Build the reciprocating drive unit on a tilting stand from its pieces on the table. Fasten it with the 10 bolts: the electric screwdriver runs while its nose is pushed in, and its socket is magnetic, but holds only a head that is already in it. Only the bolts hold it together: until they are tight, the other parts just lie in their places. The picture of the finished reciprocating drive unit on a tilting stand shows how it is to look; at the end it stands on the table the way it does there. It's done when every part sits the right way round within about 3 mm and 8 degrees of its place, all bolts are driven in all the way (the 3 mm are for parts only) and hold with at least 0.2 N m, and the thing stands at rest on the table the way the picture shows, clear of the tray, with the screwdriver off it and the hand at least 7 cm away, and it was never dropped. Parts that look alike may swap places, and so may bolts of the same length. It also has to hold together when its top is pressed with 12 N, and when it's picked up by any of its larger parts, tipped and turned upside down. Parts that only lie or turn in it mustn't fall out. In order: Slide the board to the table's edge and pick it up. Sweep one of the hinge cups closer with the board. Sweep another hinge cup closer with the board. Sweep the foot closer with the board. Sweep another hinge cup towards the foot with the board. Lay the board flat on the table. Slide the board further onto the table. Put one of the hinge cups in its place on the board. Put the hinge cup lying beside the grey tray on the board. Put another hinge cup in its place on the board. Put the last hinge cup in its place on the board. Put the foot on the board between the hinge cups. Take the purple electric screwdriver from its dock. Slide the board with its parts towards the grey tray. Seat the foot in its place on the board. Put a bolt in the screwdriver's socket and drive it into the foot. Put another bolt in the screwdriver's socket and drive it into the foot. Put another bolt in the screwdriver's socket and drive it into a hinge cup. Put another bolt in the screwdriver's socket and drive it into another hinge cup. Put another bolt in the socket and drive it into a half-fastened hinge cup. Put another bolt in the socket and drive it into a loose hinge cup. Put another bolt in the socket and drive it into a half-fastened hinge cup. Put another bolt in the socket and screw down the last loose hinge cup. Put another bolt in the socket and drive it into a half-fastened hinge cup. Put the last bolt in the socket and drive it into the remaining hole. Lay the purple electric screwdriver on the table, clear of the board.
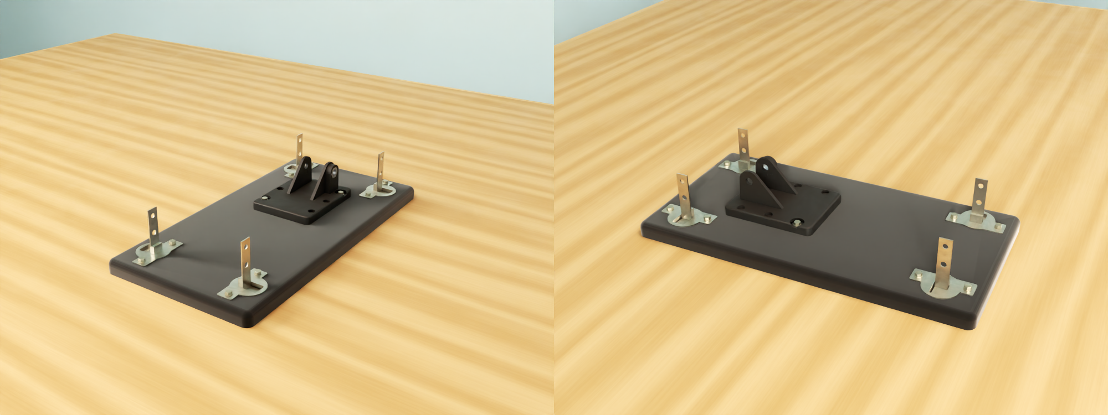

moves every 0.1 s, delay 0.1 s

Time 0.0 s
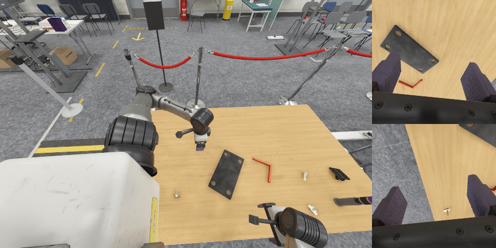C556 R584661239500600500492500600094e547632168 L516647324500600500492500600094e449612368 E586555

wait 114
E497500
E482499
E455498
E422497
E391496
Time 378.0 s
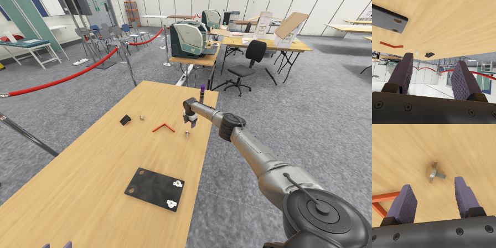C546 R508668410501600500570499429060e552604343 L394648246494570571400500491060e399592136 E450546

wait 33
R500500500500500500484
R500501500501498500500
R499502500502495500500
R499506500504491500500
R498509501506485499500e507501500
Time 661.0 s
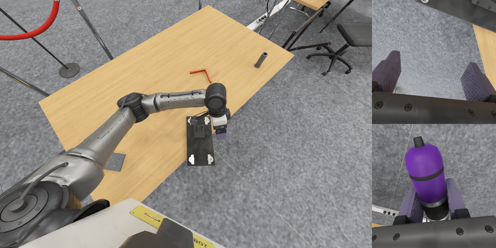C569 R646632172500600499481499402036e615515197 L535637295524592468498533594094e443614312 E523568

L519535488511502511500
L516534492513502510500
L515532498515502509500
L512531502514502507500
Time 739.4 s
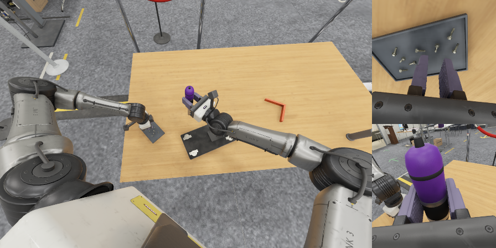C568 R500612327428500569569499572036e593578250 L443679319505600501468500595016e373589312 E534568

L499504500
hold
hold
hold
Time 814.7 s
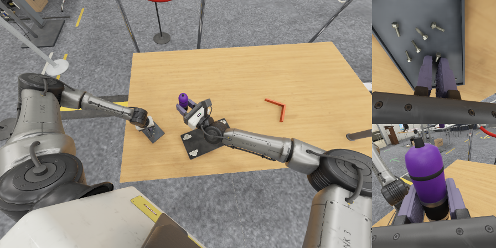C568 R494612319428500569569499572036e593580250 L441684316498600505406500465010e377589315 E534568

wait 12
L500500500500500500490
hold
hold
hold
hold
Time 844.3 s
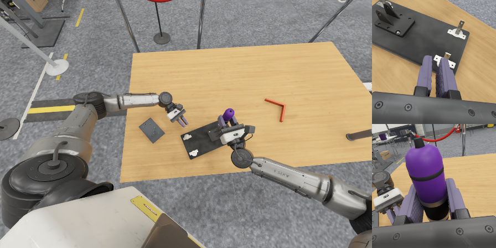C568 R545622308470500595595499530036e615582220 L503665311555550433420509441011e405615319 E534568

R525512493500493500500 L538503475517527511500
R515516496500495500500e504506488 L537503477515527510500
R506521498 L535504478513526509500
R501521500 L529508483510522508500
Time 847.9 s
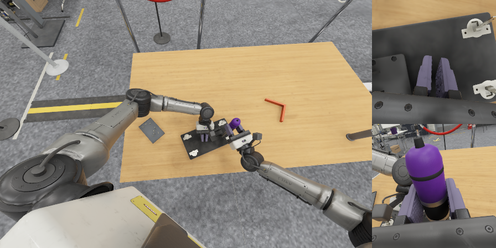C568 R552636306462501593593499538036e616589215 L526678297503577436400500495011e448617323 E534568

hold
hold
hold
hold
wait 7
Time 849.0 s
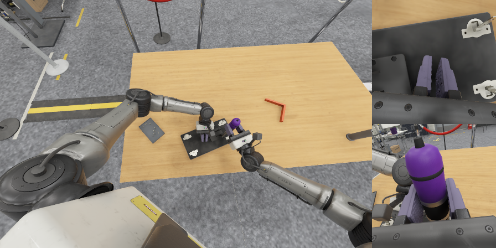C568 R552636306462501593593499538036e616589215 L526678297503577436400500495011e448617323 E534568

R500500500
R500502499
R500503499
R501503499
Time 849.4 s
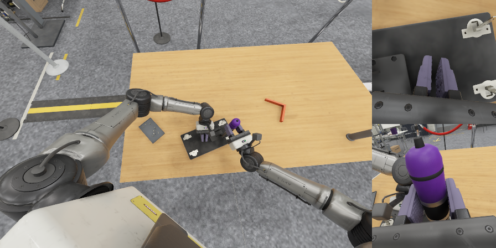C568 R552637306462500593593499538036e616590215 L526678297503577436400500495011e448617323 E534568

R501502499
R501502499
R501502500
R501504500
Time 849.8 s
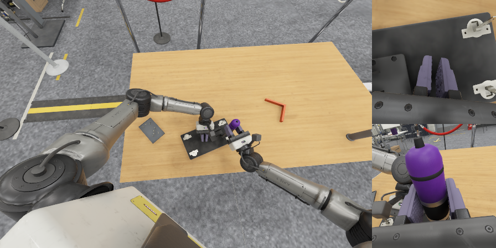C568 R552638306462500593593499538036e616591214 L526678297503577436400500495011e448617322 E534568

R500499500 L500500500
hold
hold
hold
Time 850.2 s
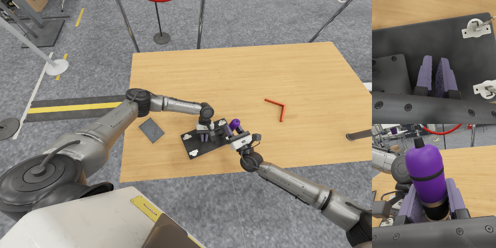C568 R552638306462500593593499538036e616591214 L526678297503577436400500495011e448617323 E534568

R500499500
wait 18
L500501500
R501499500 L500502500
L500503500
L500504500
hold
hold
hold
hold
R500500500
R500502500
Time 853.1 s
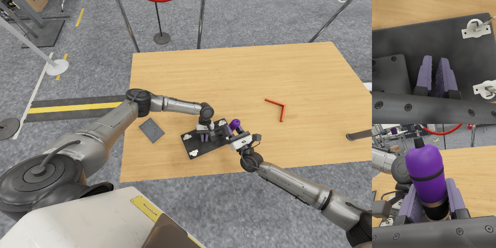C568 R552638306462500593593499538036e616591214 L526678297503577436400500495011e448617322 E534568

R500504500
R500505500
R500505500
R500506500
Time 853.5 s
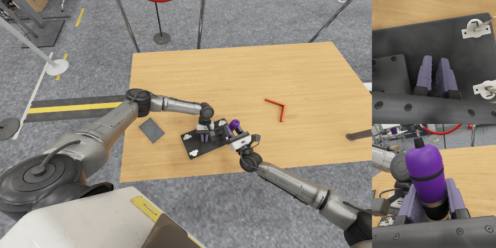C568 R552640306462500593593499538036e616592214 L526678297503577436400500495011e448617322 E534568

hold
hold
R500503499
R500504499
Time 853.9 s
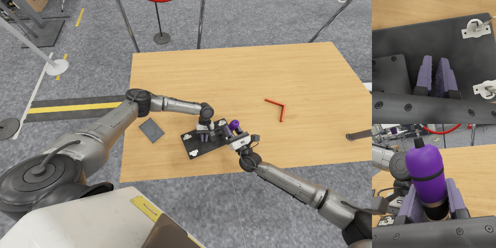C568 R552641306462500593593499538036e615592214 L526678297503577436400500495011e448617322 E534568

hold
R500504500
hold
hold
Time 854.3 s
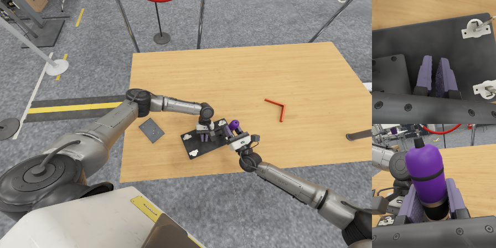C568 R552641306462500593593500538036e615592214 L526678297503577436400500495011e448617322 E534568

hold
L500504500
hold
R499505499
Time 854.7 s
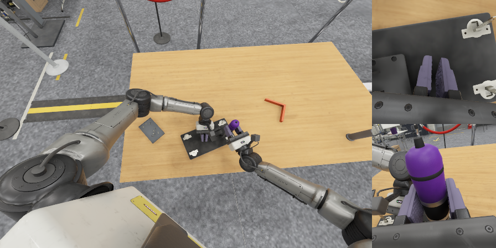C568 R552641306462500593593500538036e615592214 L526678297503577436400500495011e448617322 E534568

hold
hold
R500505499
hold
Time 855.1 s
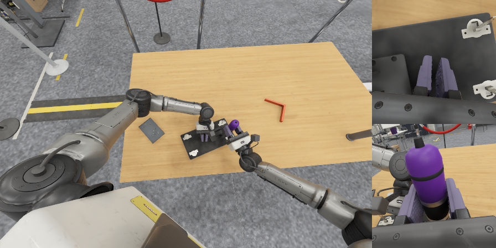C568 R552641306462500593593500538036e615593214 L526678297503577436400500495011e448617322 E534568

hold
R499504499
hold
R500504499
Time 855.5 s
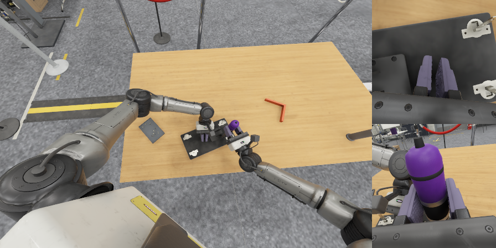C568 R552641306462500593593499538036e615593214 L526678297503577436400500495011e448617322 E534568

hold
R500504500
R500504500
hold
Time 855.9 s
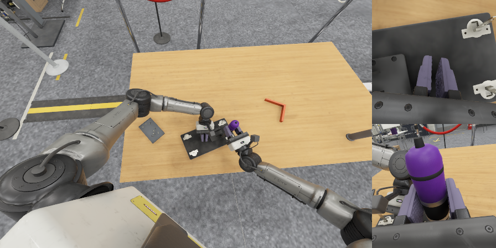C568 R552641306462500593593499538036e615593214 L526678297503577436400500495011e448617322 E534568

R500505499 L500504500
hold
hold
hold
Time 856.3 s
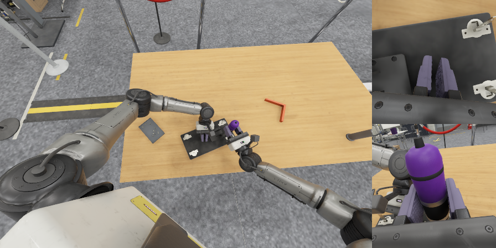C568 R552641306462500593593499538036e615593214 L526678297503577436400500495011e448617322 E534568

hold
hold
R500504499
hold
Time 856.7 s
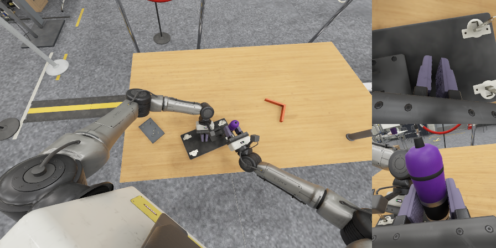C568 R552641306462500593593500538036e615593214 L526678297503577436400500495011e448617322 E534568

hold
R500505499
hold
hold
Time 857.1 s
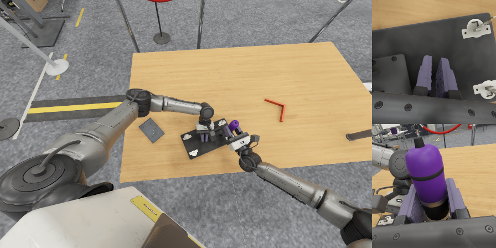C568 R552641306462500593593500538036e615593214 L526678297503577436400500495011e448617322 E534568

hold
hold
hold
hold
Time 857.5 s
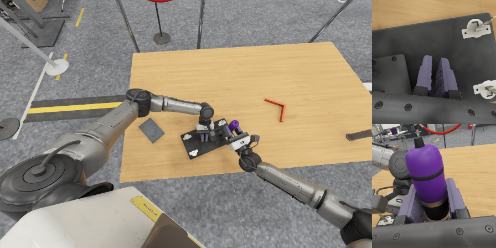C568 R552641306462500593593499538036e615593214 L526678297503577436400500495011e448617322 E534568

hold
hold
hold
hold
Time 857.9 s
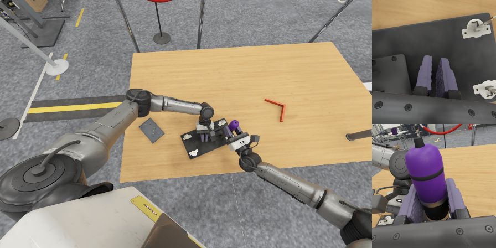C568 R552641306462500593593499538036e615593214 L526678297503577436400500495011e448617322 E534568

hold
hold
hold
hold
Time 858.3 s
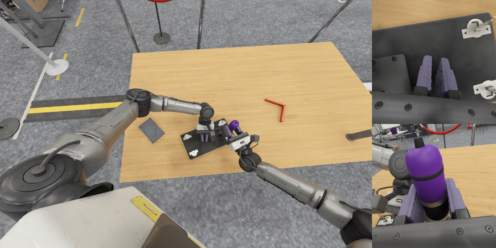C568 R552641306462500593593499538036e615593214 L526678297503577436400500495011e448617322 E534568

hold
hold
hold
hold
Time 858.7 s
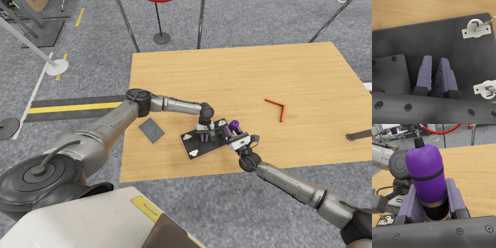C568 R552641306462500593593500538036e615593214 L526678297503577436400500495011e448617322 E534568

hold
hold
hold
hold
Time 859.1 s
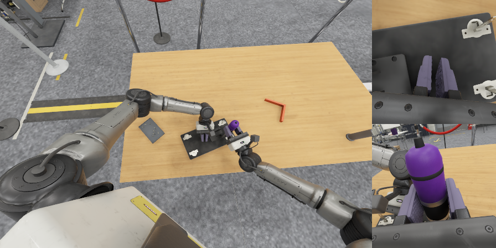C568 R552641306462499593593499538036e615593214 L526678297503577436400500495011e448617322 E534568

hold
hold
R500506499
hold
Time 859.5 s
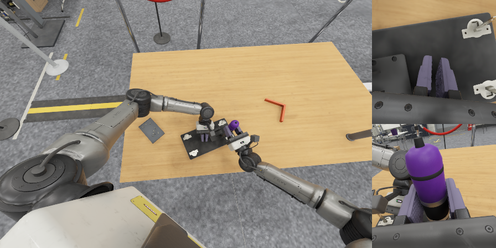C568 R552641306462499593593499538036e615593214 L526678297503577436400500495011e448617322 E534568

hold
R500505499
R500505498
hold
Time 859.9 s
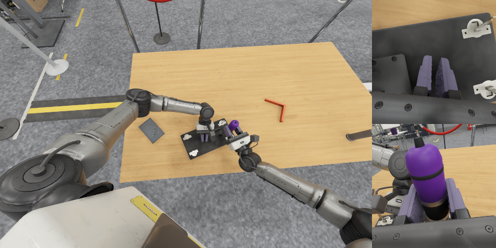C568 R552642306462500593593499538036e615593214 L526678297503577436400500495011e448617322 E534568

hold
hold
hold
hold
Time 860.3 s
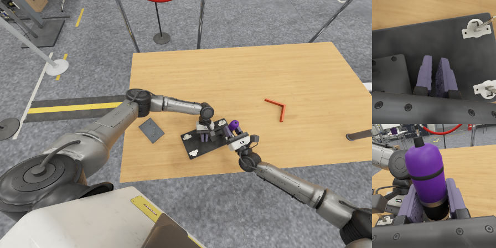C568 R552642306462500593593499538036e615593214 L526678297503577436400500495011e448617322 E534568

hold
hold
hold
hold
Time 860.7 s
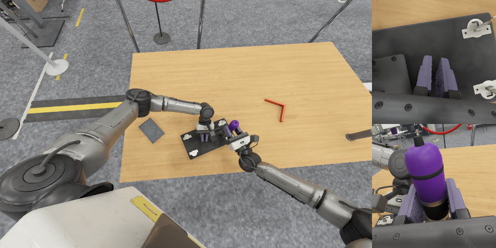C568 R552642306462500593593499538036e615593214 L526678297503577436400500495011e448617322 E534568

R500505498
hold
hold
hold
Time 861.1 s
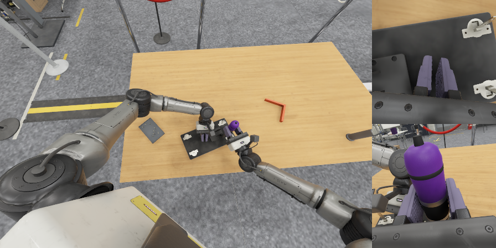C568 R552642306462499593593500538036e615594214 L526678297503577436400500495011e448617322 E534568

hold
hold
R499504499
R501505499
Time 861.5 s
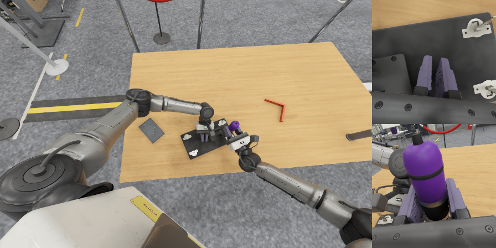C568 R552642306462500593593500538036e615594214 L526678297503577436400500495011e448617322 E534568

R500505499
R499505500
R499505500
hold
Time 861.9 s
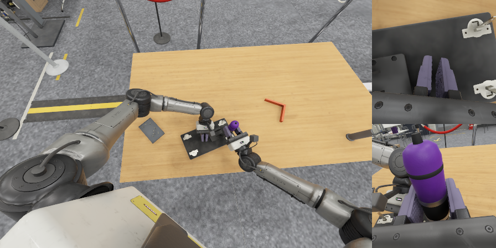C568 R551643306461501592592497539036e615593215 L526678297503577436400500495011e448617322 E534568

hold
hold
R502505497
hold
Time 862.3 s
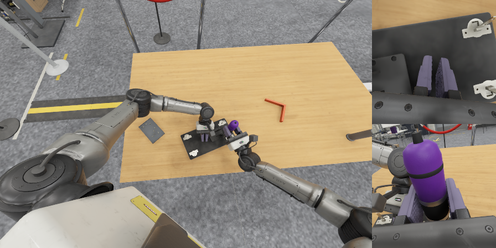C568 R552643306462500593593498538036e615594215 L526678297503577436400500495011e448617322 E534568

hold
hold
Re498533471
hold
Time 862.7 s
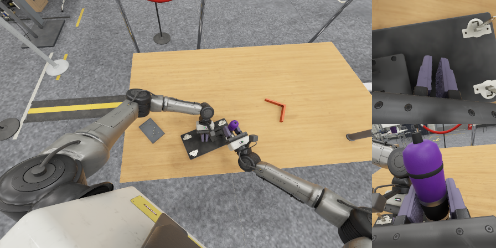C568 R552642306462500592592498538036e615599211 L526678297503577436400500495011e448617322 E534568

hold
hold
hold
hold
